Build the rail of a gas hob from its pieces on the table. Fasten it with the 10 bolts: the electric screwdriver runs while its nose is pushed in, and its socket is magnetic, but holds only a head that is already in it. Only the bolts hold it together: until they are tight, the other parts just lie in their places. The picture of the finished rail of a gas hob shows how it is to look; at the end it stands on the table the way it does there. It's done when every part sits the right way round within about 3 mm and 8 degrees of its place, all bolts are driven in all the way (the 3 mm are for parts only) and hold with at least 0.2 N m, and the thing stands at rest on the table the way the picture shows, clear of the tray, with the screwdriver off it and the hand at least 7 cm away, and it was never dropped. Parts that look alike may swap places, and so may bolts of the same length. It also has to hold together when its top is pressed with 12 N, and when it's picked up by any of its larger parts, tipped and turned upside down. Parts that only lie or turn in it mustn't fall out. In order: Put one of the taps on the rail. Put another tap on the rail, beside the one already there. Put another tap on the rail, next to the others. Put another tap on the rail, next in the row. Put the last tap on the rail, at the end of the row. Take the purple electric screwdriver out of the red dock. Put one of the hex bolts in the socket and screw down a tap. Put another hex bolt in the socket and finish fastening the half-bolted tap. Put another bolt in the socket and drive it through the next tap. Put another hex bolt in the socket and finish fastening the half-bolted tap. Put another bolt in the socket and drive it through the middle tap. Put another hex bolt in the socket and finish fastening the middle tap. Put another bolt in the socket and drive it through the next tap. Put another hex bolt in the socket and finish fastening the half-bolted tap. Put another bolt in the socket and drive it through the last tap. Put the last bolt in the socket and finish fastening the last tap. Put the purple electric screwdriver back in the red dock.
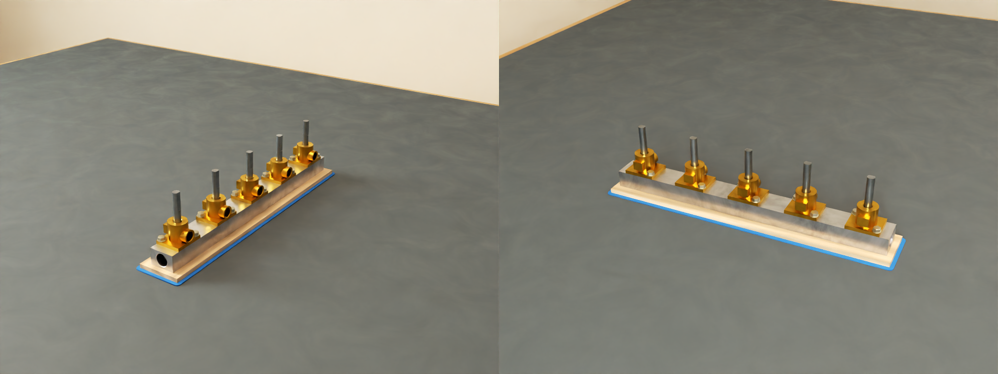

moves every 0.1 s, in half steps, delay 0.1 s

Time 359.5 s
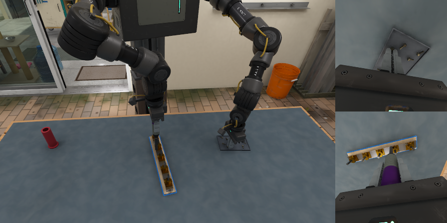C539 R489650406500600500475500597031e447543381 L578691416500600500476500597003e599575450

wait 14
R498498499 L501492498
R498482499 L501478498
R497462497 L487464495498498506500
R495440496 L462462492494498517500
R505426491502500494500e478438496 L439464487489496528500
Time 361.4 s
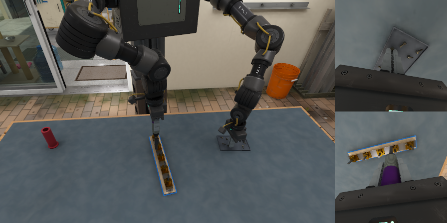C539 R488647405500600501475499597031e446541380 L578688416499600500476500597003e601572451

R523426485506500485500 L427472483486494535500
R545440477510500474500 L420476480487494540500
R560460472513500466500 L419478477486494542500
R562478472513502466500 L421476478487494540500
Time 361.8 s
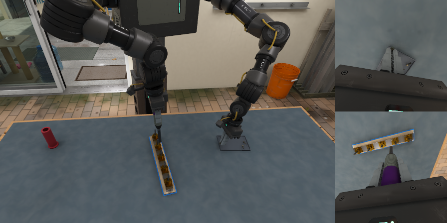C539 R493633403509600504475498597031e439531379 L565682413478597492473502596003e606571454

R561484474513502466500 L420476480487494540500
R555484479512500470500 L420474480487494540500
R546486481510500474500 L420474480487494540500
R535488486505500481500 L424474481487494540500
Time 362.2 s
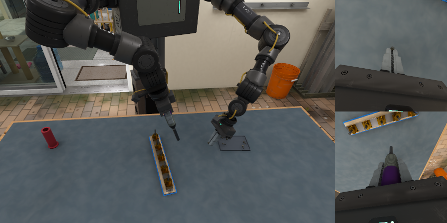C539 R506629397532594514475494597031e428536378 L547676408451585481467502595003e609577460

R523492490505500487500 L427476483489496539500
R515494495504500491500 L437480486491496533500
Re496498500 L447482486492496527500
R500498500 L459486490494498521500
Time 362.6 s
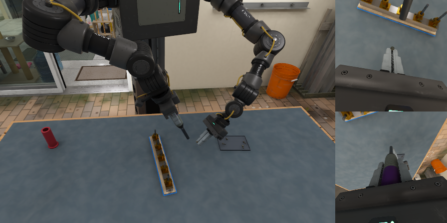C539 R510628395540590517474493596031e427538378 L533672404433570474464500593003e607584464

L471490493494498517500
L482496497
hold
L498498499499500502500
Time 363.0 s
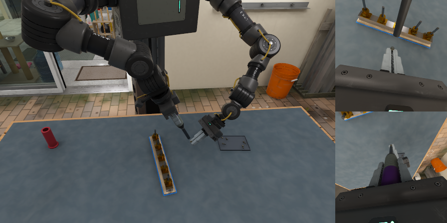C539 R510628395540590517474493596031e427537378 L528670403427562471463500593003e605586465

hold
hold
hold
L499500502
hold
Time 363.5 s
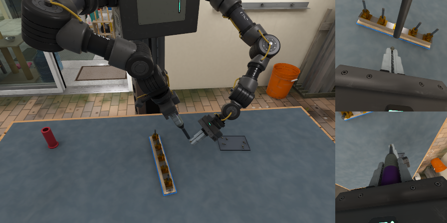C539 R510628395540590517474493596031e427537378 L528670403427562471463500593003e605586465

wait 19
R504504501
R506514502
R507522505
R507524503
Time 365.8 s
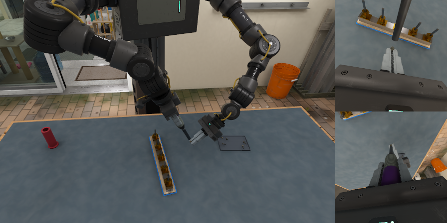C539 R511630395540590517474493596031e428538378 L528670403427562471463500593003e605586465

R506518502
R506512502
R503506503 L500498500
R504506501
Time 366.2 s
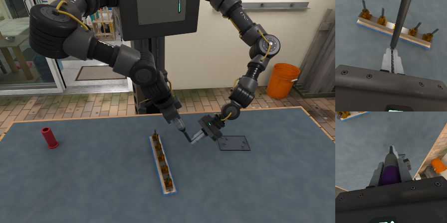C539 R512634396540590517474493596031e429541379 L528670403427562471463500593003e605586465

R504504501
R506500502
R503498503498496499500
R498500506494486498500
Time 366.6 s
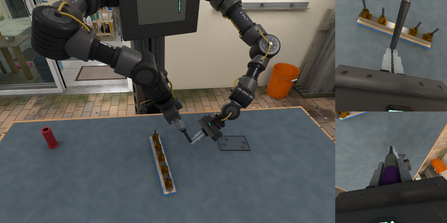C539 R513634396540590517474493596031e430542379 L528670403427562471463500593003e605586465

R495502502490478494500
R494504498488472493500
R500502494485466494500
R506498496481458495500e520484499
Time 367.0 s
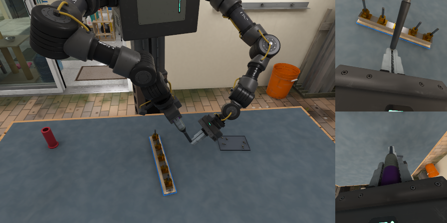C539 R512635396541590517456502590031e430542379 L528670403427562471463500593003e605586465

R508496501477452493500
R506496507474446490500
R502498507471436487500e509482499
R497500503465422484500
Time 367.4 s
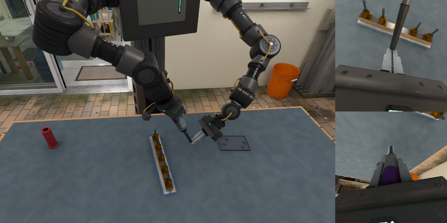C539 R513635396539590517432517571031e432539379 L528670403427561471463500593002e606587465

R496500499460408482500
R499498497454400480500e513476501
R501500498454398480500e506490500
R500500500453400482500
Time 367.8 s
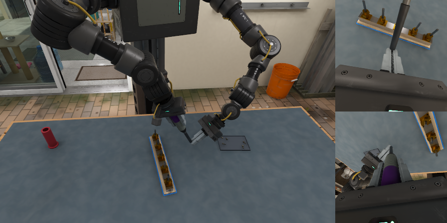C539 R513635396540590517409541501031e435534379 L528670402427562471463500593003e605586465

R499502502465422486500
R500496500479458492500
hold
hold
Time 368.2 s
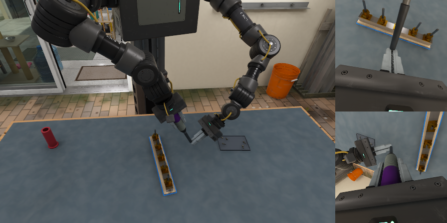C539 R513635396540590517418543463031e436534379 L528670403427562471463500593003e606587465

hold
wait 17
L499500502500500500514
L499500502500500500512
hold
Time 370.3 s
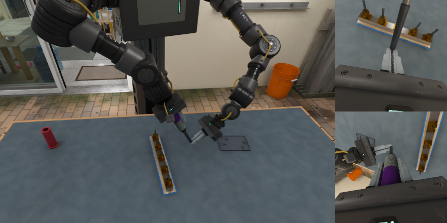C539 R513635396540590517418543463031e436534379 L528670403427562471463500593003e606587465

hold
R498494499502502501500 L504498501
R492484499502504501500 L515494506
R486476497504512506500 L532490512500502496497
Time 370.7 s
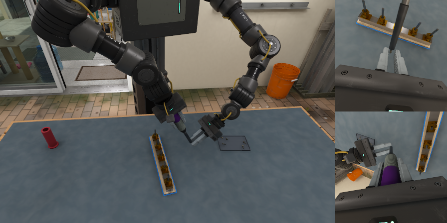C539 R513635396540590517417543464031e436534379 L528670403427562471463500593015e606587465

R480478501510530513500 L554492521498508484500
R480486503514548520500 L567498526497514469500
R478494507516562525500 L579512528496522454500
R480498507516566525500 L581520529497528445500
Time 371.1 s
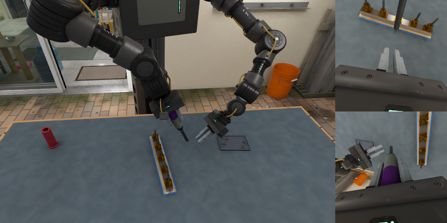C539 R509631396535592515409538482031e434531379 L537669406432569473467505594012e612581466

R480500507516570525500 L585524531500534440500
R480500507514570525500e526492504 L583522530502536439500
R480498507510570525500 L583520530506538440500
R480498507508570524500 L583518530509538443500
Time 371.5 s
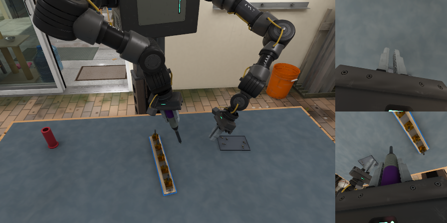C539 R505632397523597510408518535031e440529379 L555673413463592486496514599012e612567457

R480498507507572522500 L579518528509536448500
R480502507505572521500 L570520525511532455500
R478504507503572520500e530498505 L553528518511524466500
R478508507501570520500 L534532511509518476500
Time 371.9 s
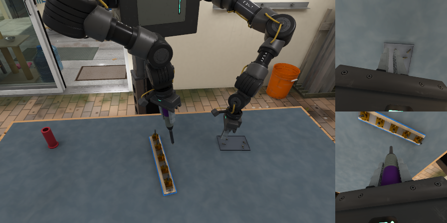C539 R501632398513599505430505571031e443529380 L569677418489599496519506598012e607563451

R481512505497566518500 L518534509
R485522505497556514500 L507526505
R489536502498536510500
R492546499499520504500 L498504499
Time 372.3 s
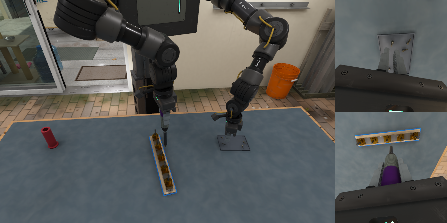C539 R498634399502600501467500594031e449531381 L574683419500600500527500596012e602566448

R495540496499508502500
R497528497
R498512499
hold
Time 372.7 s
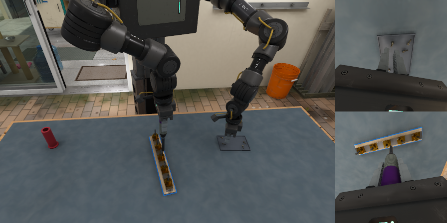C539 R496643399499600500476499597031e450538381 L574683419500600500527500596012e601566448

hold
hold
R500498500
hold
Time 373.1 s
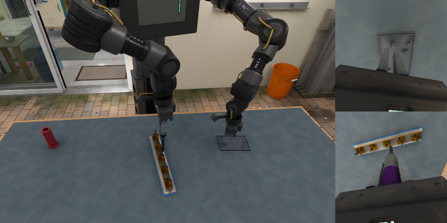C539 R496643399499600500476500597031e450538381 L574683419500600500527500596012e601566448

hold
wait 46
R500500500 L499504502
R498508499 L499516502
R496512499 L499524502
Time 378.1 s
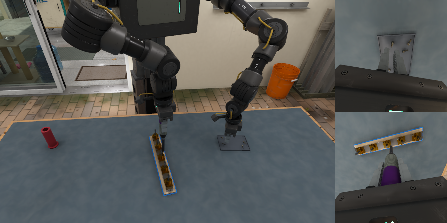C539 R496643399499600500476500597031e450538381 L574683419500600500527500596012e601566448

R496512499e500506500 L500526500
R498508499 L500522500
R497504501 L499520502
R497500501 L500516500498502499500
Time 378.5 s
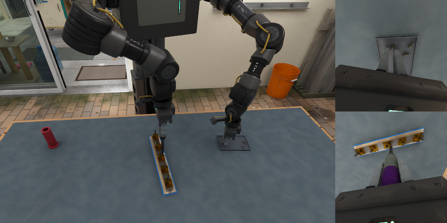C539 R496646398500600500476500597031e450540381 L574688419500600501527499596012e599570448

R497498497 L500514500
R501498498 L500512500
R504500501
R502500505498500499500
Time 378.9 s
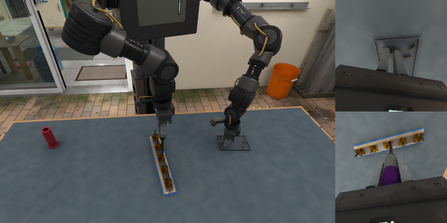C539 R496646398500600501476499597031e450540381 L574691419500600500528500596012e598573449

R499500504
R496500500
R498500495
R500500494
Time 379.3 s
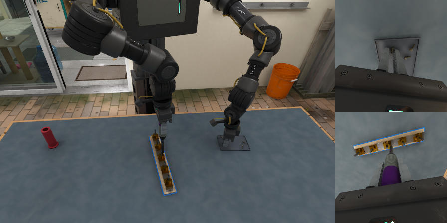C539 R496646399500600500476501597031e450540381 L574691419500600500528500596012e598573449

R504500500
R504500506
R498500506
R494500500
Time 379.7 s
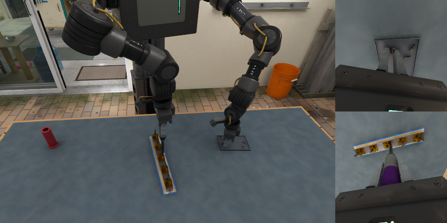C539 R496646398500600500476500597031e450540381 L574691419500600500528500596012e598573449

R498500493
R503500493
R506498500
R504498506
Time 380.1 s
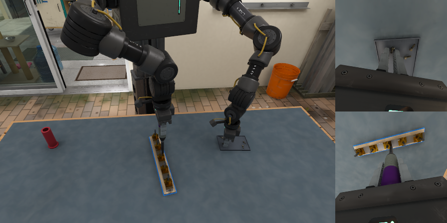C539 R496646398500600500476500597031e449541381 L574691419500600500528500596012e598573449

R497498507
R492498503
R496500499
R501500496
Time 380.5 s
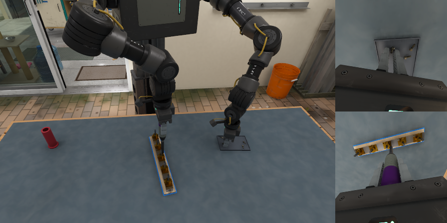C539 R496646399500600499476501597031e450541381 L574691419500600500528500596012e598573449

hold
hold
hold
hold
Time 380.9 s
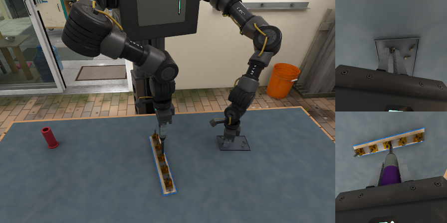C539 R496647398500600500476500597031e450541381 L574691419500600500528500596012e598573449

hold
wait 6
L499502502500500500488
R500502500
R500506500
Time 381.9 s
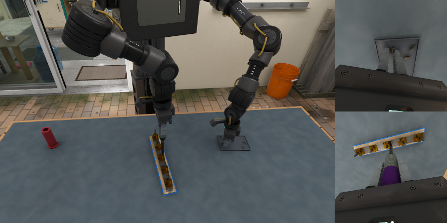C539 R496647398500600500476500597031e450541381 L574691419500600500528500596012e598573449

R500510500
R500510500e504502501 L500502500
R500510500
R500512500
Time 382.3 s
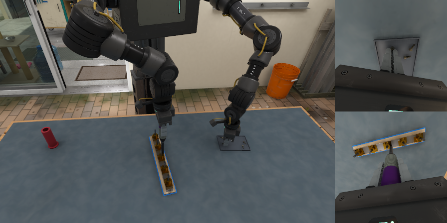C539 R496648398500600500475500597031e450542381 L574691420500600500528500596003e598573449

R500516500
R498516499
hold
hold
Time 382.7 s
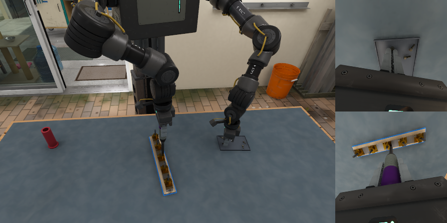C539 R496649398500600500475500597031e451542381 L574691420500600500528500596003e597572449

hold
hold
hold
hold
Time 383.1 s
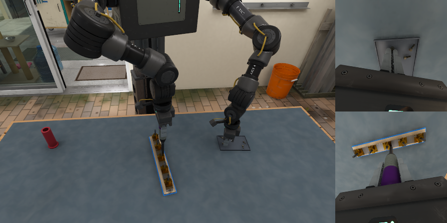C539 R496649398500600500475500597031e450543381 L574691420500600500528500596003e598572449

hold
hold
hold
hold
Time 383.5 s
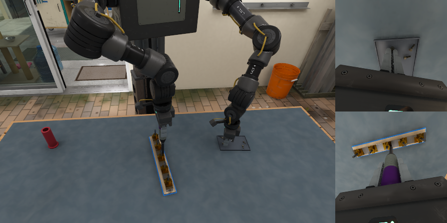C539 R496649398500600500475500597031e450543381 L574691420500600500528500596003e598572449

hold
hold
hold
hold
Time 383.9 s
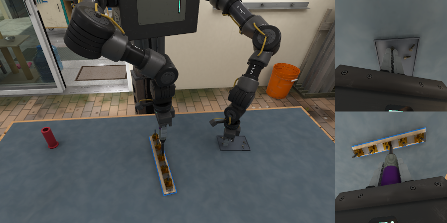C539 R496650398500600500475500597031e450543381 L574691420500600500528500596003e598572449

hold
hold
hold
hold
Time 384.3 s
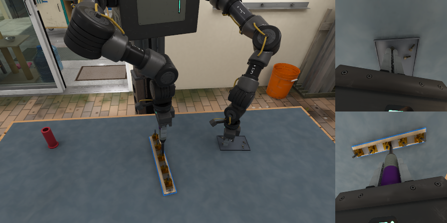C539 R496650398500600500475500597031e450543381 L574691420500600500528500596003e598572449

hold
hold
hold
hold
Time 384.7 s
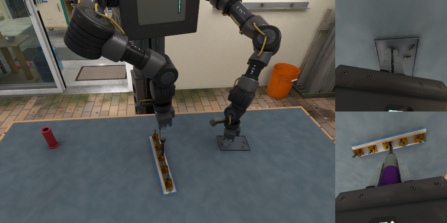C539 R496650398500600500475500597031e450543381 L574691420500600500528500596003e598572449

hold
hold
hold
hold
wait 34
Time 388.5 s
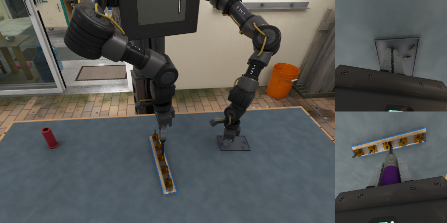C539 R496650398500600500475500597031e450543381 L574691420500600500528500596003e598572449

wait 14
R500496500 L500492500
R499482502 L500476500
R501460503 L481462493496492509500
R502436507 L451458481493480525500
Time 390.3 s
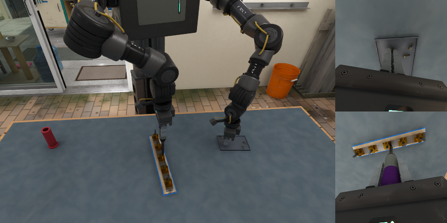C539 R496648398500600500475500597031e450542381 L574688419500600500528500596003e599571449

R510424506503500493500e482444495 L422460474489468541500
R523426502508500484500 L403462467488462553500e541514539
R532444495512500475500 L394464463490458560500
R536468490514500469500 L392466463493458564500
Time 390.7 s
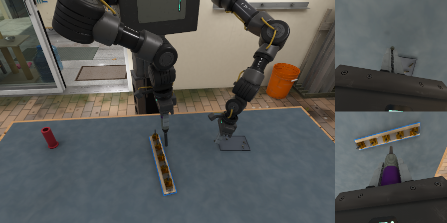C539 R499634399507600503476499597031e446533380 L558681414473596490505512599003e605569453

R540476485514500465500e432508493 L397460460497462563500
R537484488513500466500 L404464465500466562500e505554538
R531484491512500470500 L413468469500472556500
R527482491509500476500 L428470475501476548500
